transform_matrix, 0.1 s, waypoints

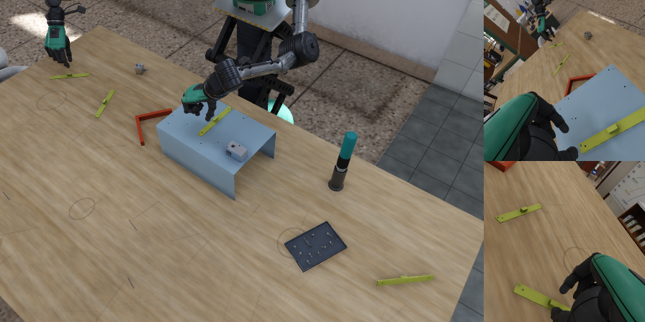R 552 -473 64, 0 0 -100, 79 61 0, 10, tips 15 29 124, 15 65 126, 6 43 74, -10 40 66, -22 39 59. L 572 240 210, 4 -1 -100, -3 100 -1, 11, tips 15 -28 124, 15 -65 125, 6 -43 74, -10 -40 66, -21 -39 59. Base. Camera 1152 817 1013, -50 -37 -78, -60 80 -1
right matrix: -0.609 0.793 -0.002 0.552 0.793 0.609 -0.001 -0.473 0.000 -0.002 -1.000 0.064; gripper: 0.010; thumb: 0.015 0.029 0.124; index: 0.015 0.065 0.126; middle: 0.006 0.043 0.074; ring: -0.010 0.040 0.066; little: -0.022 0.039 0.059
left matrix: -0.999 -0.034 0.042 0.572 -0.035 0.999 -0.009 0.240 -0.042 -0.010 -0.999 0.210; gripper: 0.011; thumb: 0.015 -0.028 0.124; index: 0.015 -0.065 0.125; middle: 0.006 -0.043 0.074; ring: -0.010 -0.040 0.066; little: -0.021 -0.039 0.059
base: 0.000 0.000 0.000

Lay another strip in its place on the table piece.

right matrix: -0.607 0.795 0.000 0.552 0.795 0.607 -0.004 -0.473 -0.003 -0.003 -1.000 0.063; gripper: 0.011; thumb: 0.015 0.028 0.125; index: 0.016 0.066 0.126; middle: 0.006 0.043 0.075; little: -0.021 0.039 0.059
left matrix: -0.999 -0.034 0.042 0.571 -0.035 0.999 -0.007 0.239 -0.042 -0.009 -0.999 0.209
base: 0.000 -0.001 0.000
